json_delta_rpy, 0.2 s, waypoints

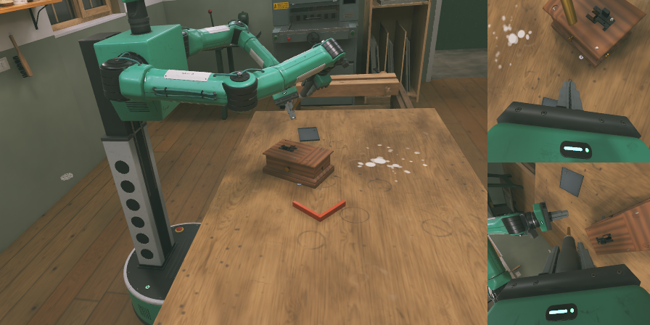R 642 102 341, -43 51 -74, 48 -57 -67, 35. L 564 263 160, 34 -41 -85, -94 -18 -29, 2. Base. Camera 738 -1306 801, -23 85 -48, 97 21 -10

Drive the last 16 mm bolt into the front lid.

{"right": {"position": {"x": -1.4, "y": 0.9, "z": -0.3}, "grip": 0.23}, "left": {"position": {"x": -5.0, "y": -27.7, "z": 19.5}, "rotation": {"roll": -9.6, "pitch": 5.5, "yaw": 13.6}, "grip": 0.00}, "base": {"forward": 0.0, "left": 0.1, "turn_left": 0.0}}
